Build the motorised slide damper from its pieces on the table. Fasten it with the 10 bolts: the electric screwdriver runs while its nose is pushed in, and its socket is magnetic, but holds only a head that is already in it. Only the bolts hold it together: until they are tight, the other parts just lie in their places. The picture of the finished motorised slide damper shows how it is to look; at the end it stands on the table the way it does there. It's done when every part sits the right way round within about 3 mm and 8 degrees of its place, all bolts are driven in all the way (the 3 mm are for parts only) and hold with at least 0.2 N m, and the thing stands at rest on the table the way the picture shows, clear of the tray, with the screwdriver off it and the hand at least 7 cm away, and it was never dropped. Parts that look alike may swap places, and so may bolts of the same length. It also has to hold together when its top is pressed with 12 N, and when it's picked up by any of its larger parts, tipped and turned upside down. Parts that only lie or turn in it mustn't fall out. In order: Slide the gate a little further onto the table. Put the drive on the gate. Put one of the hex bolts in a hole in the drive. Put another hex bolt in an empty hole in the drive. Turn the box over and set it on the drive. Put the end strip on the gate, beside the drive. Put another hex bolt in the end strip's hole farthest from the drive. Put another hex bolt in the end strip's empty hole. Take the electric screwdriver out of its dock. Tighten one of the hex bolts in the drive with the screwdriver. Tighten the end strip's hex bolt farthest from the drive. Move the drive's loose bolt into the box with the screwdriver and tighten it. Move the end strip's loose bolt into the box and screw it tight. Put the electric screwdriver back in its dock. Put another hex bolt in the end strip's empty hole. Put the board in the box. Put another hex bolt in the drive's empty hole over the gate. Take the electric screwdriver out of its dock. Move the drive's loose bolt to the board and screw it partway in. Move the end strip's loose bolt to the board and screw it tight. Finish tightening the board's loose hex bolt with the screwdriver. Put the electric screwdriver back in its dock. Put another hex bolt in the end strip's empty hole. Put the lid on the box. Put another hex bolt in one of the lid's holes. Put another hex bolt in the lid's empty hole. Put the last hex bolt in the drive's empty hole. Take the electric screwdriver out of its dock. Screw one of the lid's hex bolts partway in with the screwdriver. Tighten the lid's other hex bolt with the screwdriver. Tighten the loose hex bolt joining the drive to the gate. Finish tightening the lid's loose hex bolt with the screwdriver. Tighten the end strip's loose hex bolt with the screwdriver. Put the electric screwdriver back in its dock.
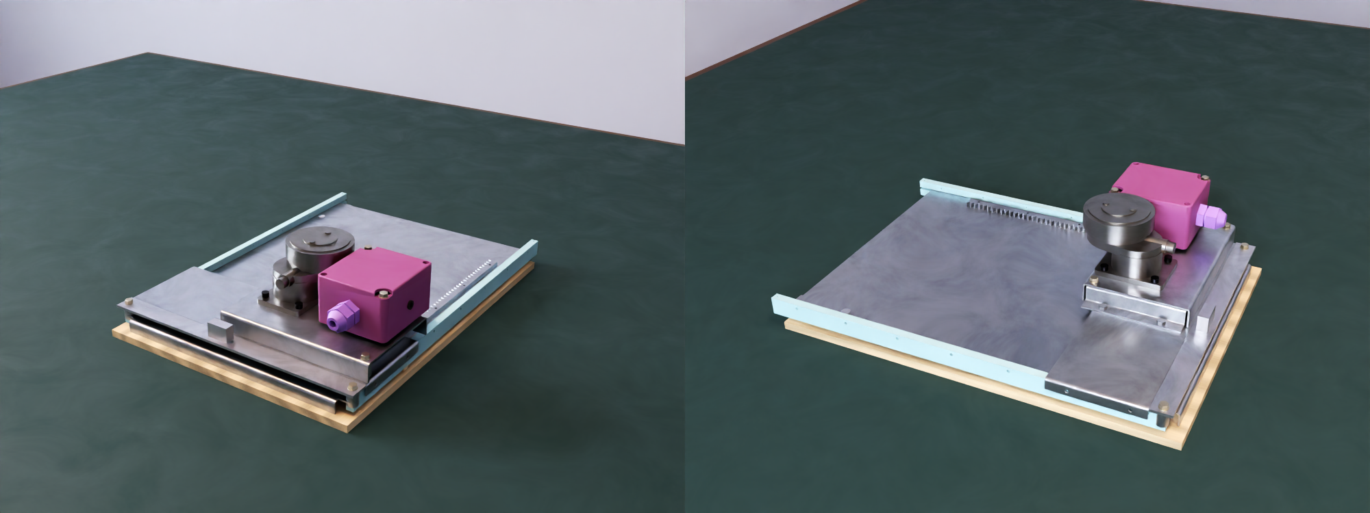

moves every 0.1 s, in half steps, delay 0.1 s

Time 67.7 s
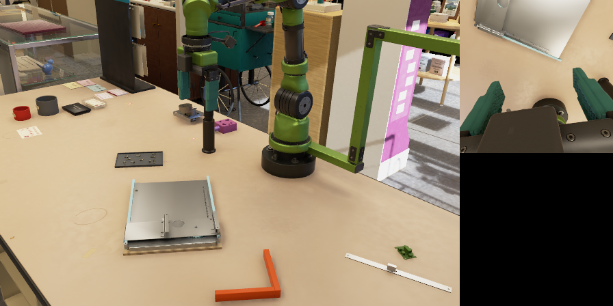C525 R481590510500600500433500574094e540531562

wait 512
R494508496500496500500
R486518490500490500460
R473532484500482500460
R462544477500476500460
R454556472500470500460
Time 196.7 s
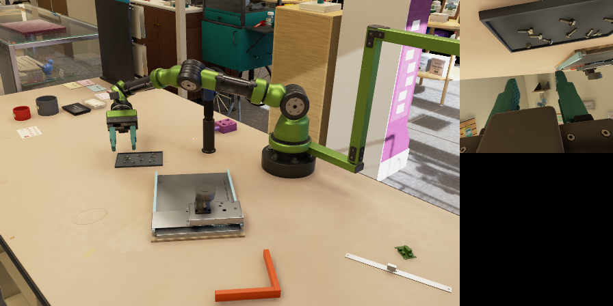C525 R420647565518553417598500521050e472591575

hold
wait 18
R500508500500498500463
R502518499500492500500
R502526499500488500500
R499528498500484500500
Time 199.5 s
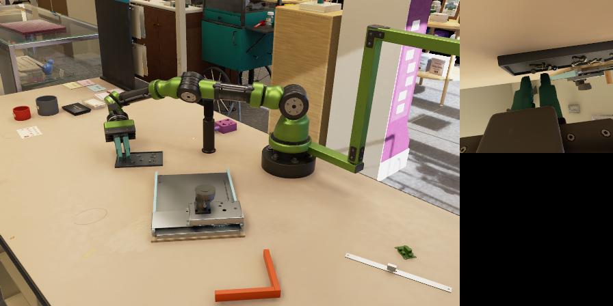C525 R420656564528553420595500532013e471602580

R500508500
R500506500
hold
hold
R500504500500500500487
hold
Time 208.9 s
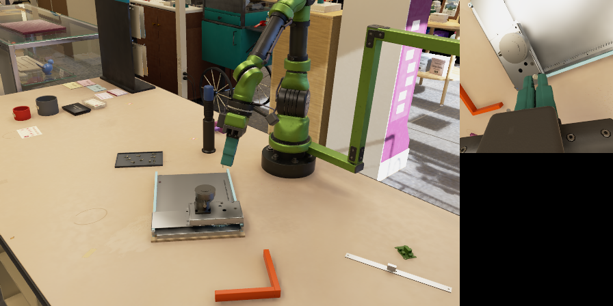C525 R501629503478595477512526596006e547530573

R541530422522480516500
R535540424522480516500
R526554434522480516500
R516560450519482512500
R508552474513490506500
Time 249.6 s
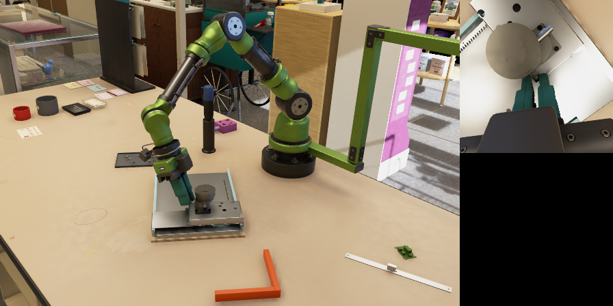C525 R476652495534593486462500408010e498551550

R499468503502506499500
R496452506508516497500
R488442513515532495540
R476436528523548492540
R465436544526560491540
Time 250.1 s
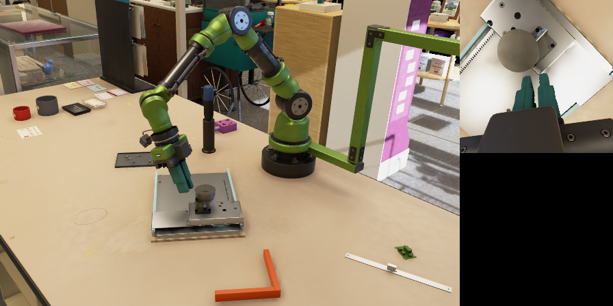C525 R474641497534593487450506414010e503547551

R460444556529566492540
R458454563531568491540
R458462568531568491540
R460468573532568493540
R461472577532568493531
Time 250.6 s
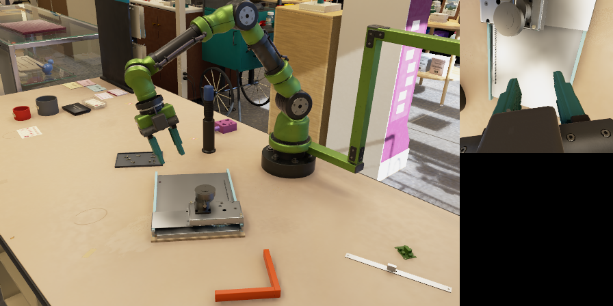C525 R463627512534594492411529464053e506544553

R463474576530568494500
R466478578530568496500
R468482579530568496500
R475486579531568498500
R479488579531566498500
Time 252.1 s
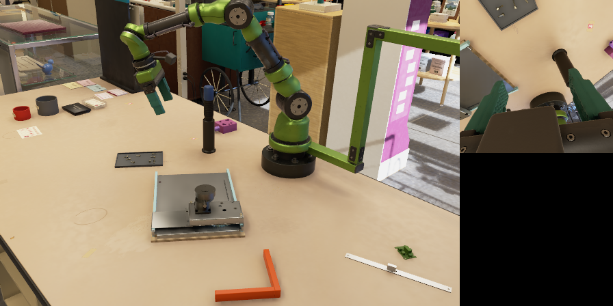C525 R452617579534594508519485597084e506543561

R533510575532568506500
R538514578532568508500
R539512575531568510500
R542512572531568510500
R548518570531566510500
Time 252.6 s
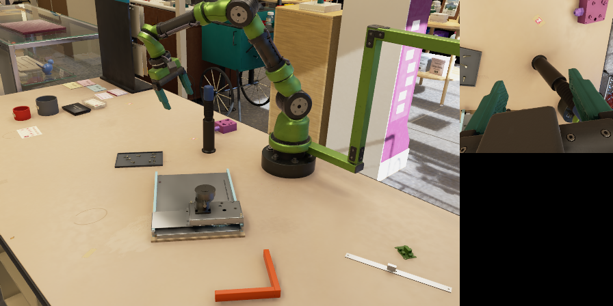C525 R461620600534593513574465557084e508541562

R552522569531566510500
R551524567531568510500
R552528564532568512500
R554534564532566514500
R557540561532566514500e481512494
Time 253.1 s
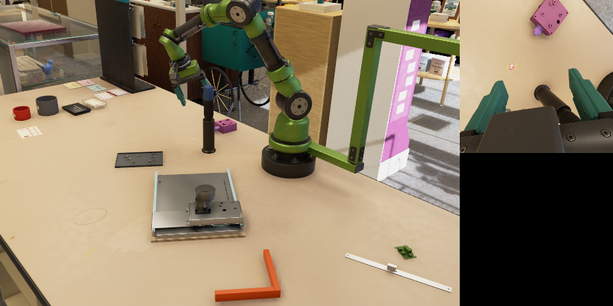C525 R474626619534592519594467489084e509541563

R560544555531566515500
R553550549531564515500
R544558542529560515500
R531558529524546513500
R518546515513528508500
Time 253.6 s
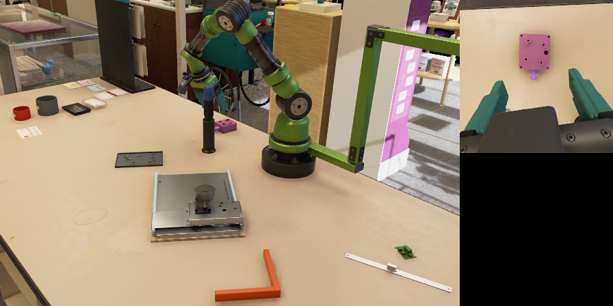C525 R489640634534591524571492430084e501546562

R506530506508514504500
R503514501503506501500
hold
hold
hold
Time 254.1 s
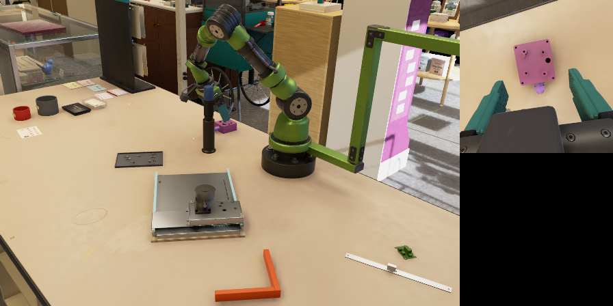C525 R491647636534591525560500420084e496550563

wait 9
R500502500500500500488
R503514501
R503524503
R506530504
R506534504
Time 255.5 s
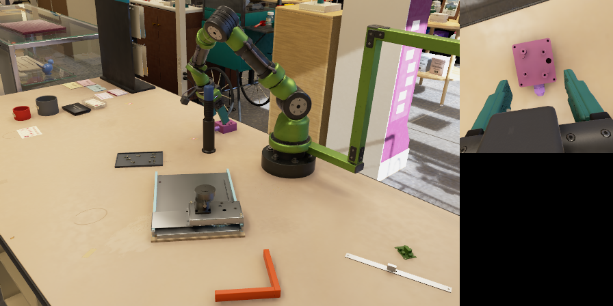C525 R492650637534591525560500420072e494552564

R506532504
R508530504
R506522504
R503514503
hold
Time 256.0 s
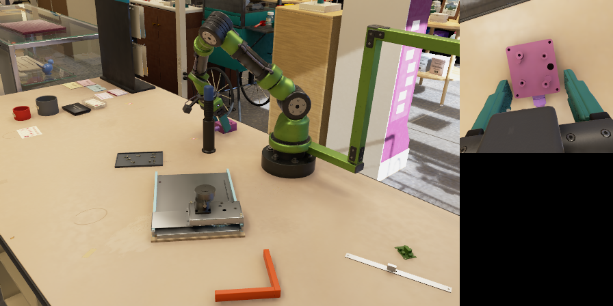C525 R493658638534591525560500420072e490555566

R500502500
hold
R500500500500500500460
R500500500500500500460
R500500500500500500460
hold
R500500500500500500460
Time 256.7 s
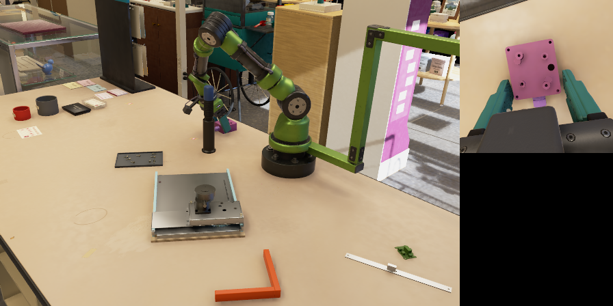C525 R493659638534591525560500420061e490556567

R500500500500500500490
R500500500500500500490
R500500500500500500490
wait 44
R500490500
R502480499
R497470499496488495500
R489466498493472486500
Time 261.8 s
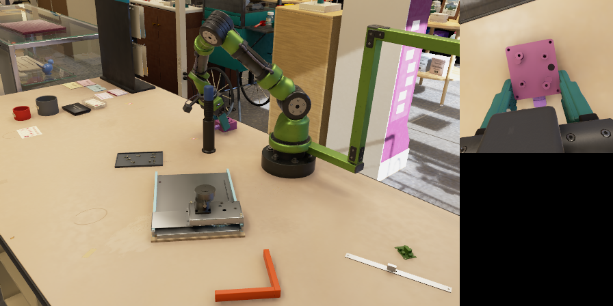C525 R494656638534591525560500420057e491555566

R478466497488456477500
R469468496482446468500
R460472495479440465500
R458476494477438464500
R457482492474440462500
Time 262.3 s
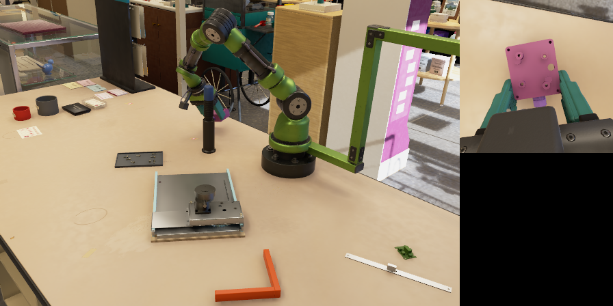C525 R487647637543585530585474454057e493553564

R457488492472442461500
R456490490471442459500
R457490485468442458500
R458492483467444459500
R458494483466448457500
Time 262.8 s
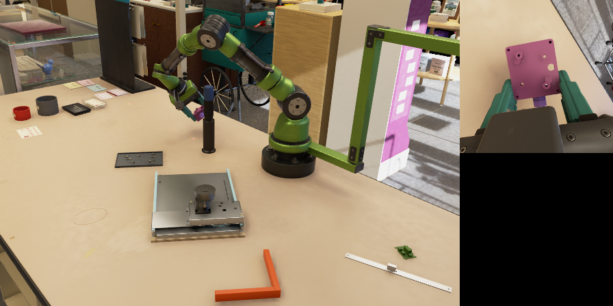C525 R475643634555575537576437515057e488558565

R459494480463448456500
R460494478461450456500
R464496475460452457500
R467498471459454455500
R468498469458456453500
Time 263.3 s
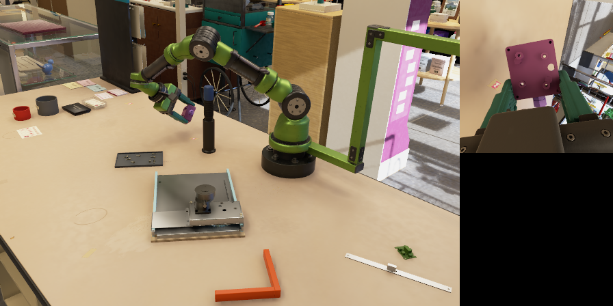C525 R464642628565563542526429566057e482566567

R470500468458458451500
R473502465456460452500
R475504464454462453500
R477508466454466453500
R482512468457470456500
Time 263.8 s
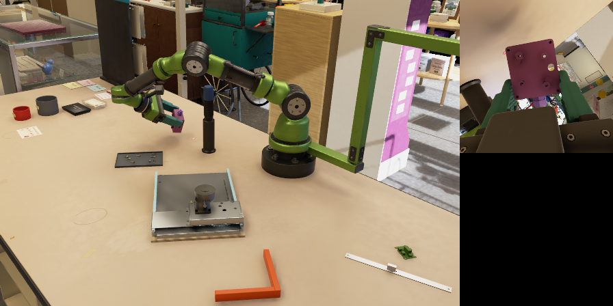C525 R456642618574549546469464588057e476577565

R490516476465476466500
R495520487477484476500
R499520496487492488500
R499516498
R502510499
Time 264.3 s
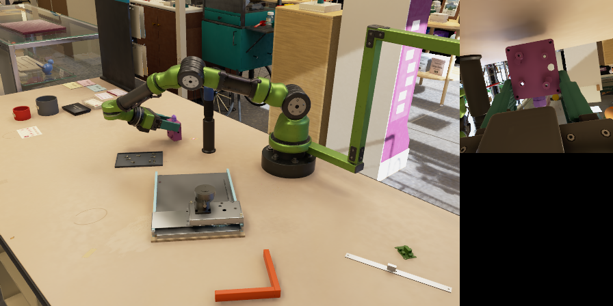C525 R453646613578540549447500585057e473586563

hold
hold
hold
R500500500
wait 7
R500504500
R501508502
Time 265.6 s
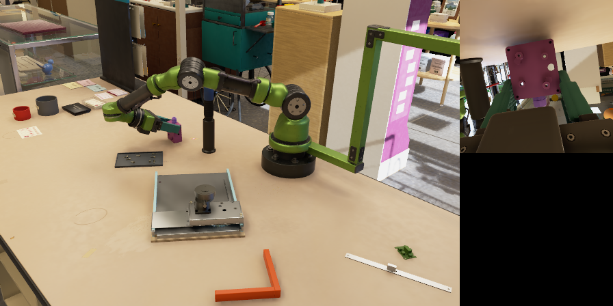C525 R453648612578540549447500585057e473587564

R501508502
hold
R500504500
hold
R500500500
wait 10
R500500500500500500514
R500500500500500500511
hold
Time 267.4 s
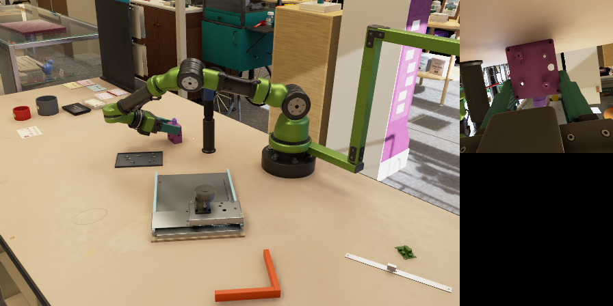C525 R453649613578540549447500585057e473587564

hold
hold
hold
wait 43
R492496494
R482492490
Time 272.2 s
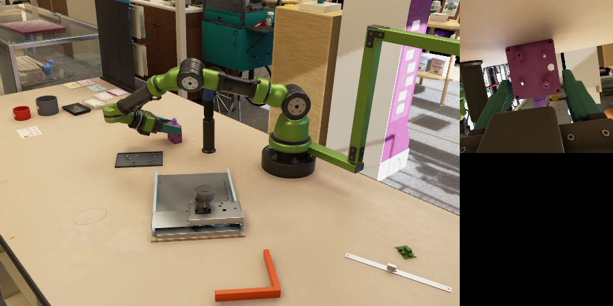C525 R453649613578540549447500585068e473587564

R470484481499500503500
R460476476498500505516
R469472483491500516500
R488476496482500527500
R501478502478500535500
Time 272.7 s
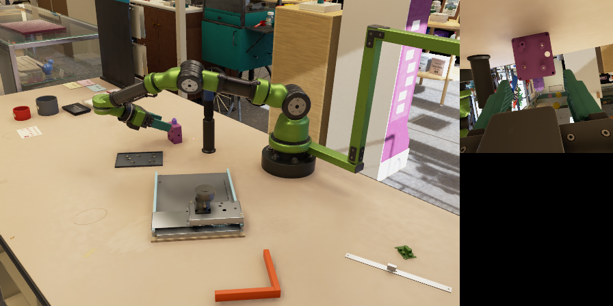C525 R445643608574549546447500585077e473589563

R507480502477500538500
R509484501476500540500
R508486504476500540500
R508488506477500538500
R511490507477500538500
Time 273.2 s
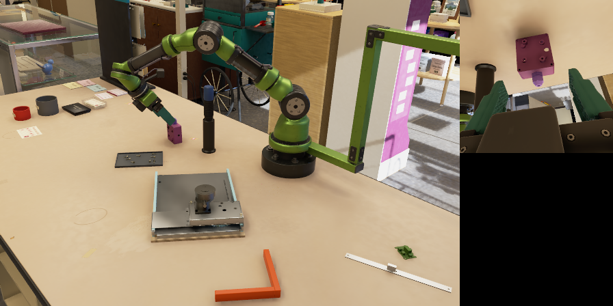C525 R447638609549581531446500584084e485562569

R511490507476500540500
R509490507476500540500
R509490507477500538500
R509490507477500538500
R511490507477500538500e559464511
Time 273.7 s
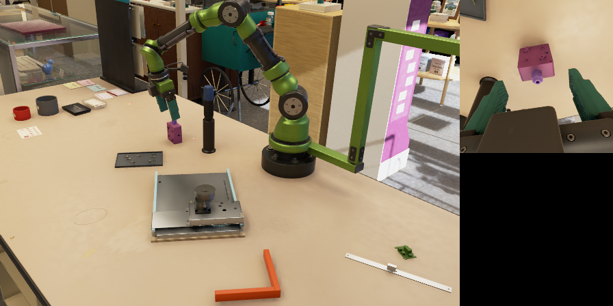C525 R450636611516598510446500584084e503545577

R513490506477500538500e552470503
R513492506475500538500e547476503
R512492509475500538500e540482505
R512492509477500538500e532486508
R513494506475500538500e527490512
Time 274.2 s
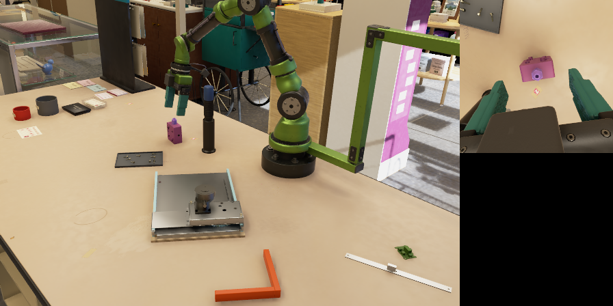C525 R454634613480597487446500584084e516537580

R513494506475500538500e518496515
R511494507477500538500
R506500504481500532500
R503512501487500524500
R500512500492500513500
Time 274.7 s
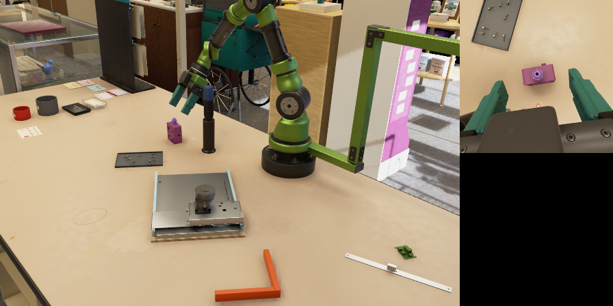C525 R456633615450581468447500585084e520536584

hold
hold
hold
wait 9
R500504500500500500488
R495516498e480508496
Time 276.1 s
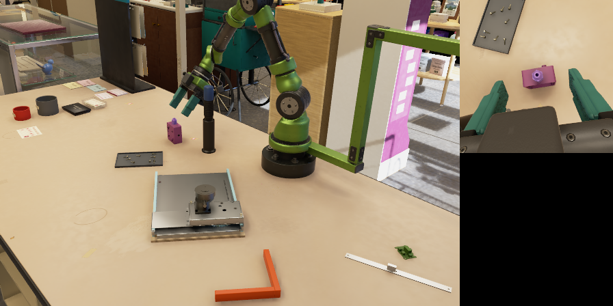C525 R456634615447578466447500585084e518538585

R492530494
R489536493502500499500e462518494
R489536493e458520489
R488536491e459522491
R489534493e462522494
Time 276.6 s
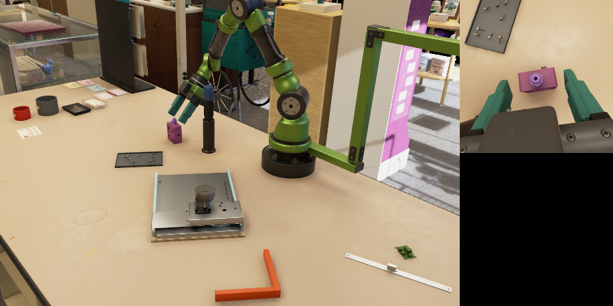C525 R454642613448579467446500584072e510541584

R492526496
R495516498
R497508499
hold
R500500500
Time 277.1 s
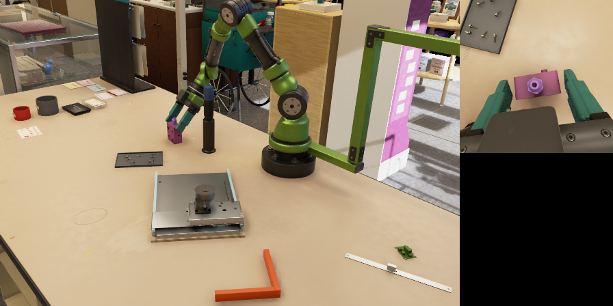C525 R452648612447578467447500585072e504545583

R500500500500500500460
R500500500500500500460
R500500500500500500460
R500500500500500500460
R500500500500500500460
R500500500500500500490
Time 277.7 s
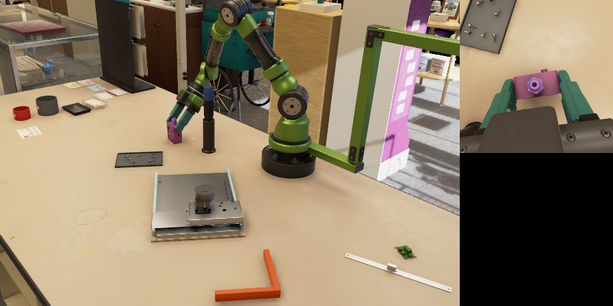C525 R452648612447578467447500585057e504545583

R500500500500500500490
R500500500500500500490
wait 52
R500492500
R500482500
R500460500
R500434500502500499500
R497416497504498499500
R497406492506496500500
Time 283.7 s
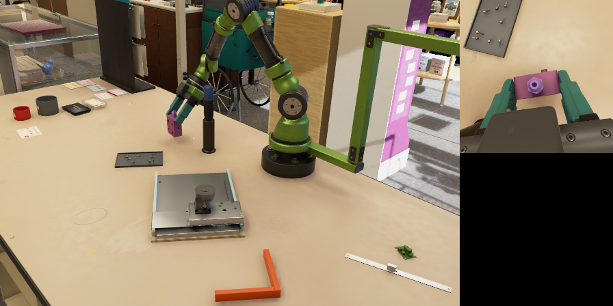C525 R452639612448579468447499585057e510541580

R490406478510496499500
R480414460516494499500
R471432440520492497500
R469454424522490497500
R470468413527490497500
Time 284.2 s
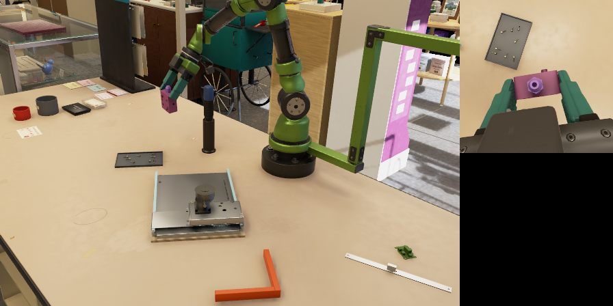C525 R448616603450583476442489581057e529532572

R472478408528488496500
R475484405528488495500
R479488404527488493500
R485490403529486492500
R492490405531486491500
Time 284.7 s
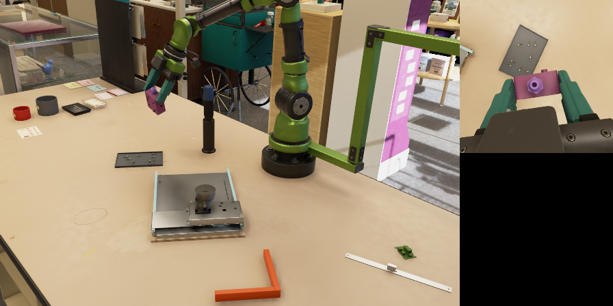C525 R442610578456590493433472568057e538530569

R501494404531486491500
R505496405530486489500
R511498405530486488500
R518500407531484487500
R523500409531484487500
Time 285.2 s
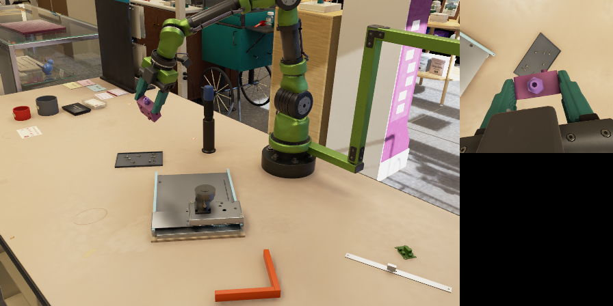C525 R442608551464592515421461548057e535531562

R530500409529486486500
R539500412529486486500
R549502415530484483500
R556504417530484483500e493520439
R563504419528486482500
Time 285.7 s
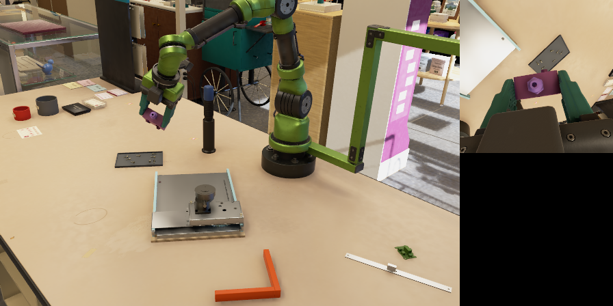C525 R452608526472588537411461524057e530535548

R568504421528488482500
R570506427526488483500
R574508434525488481500
R578510437524488479500
R581514440523490481500
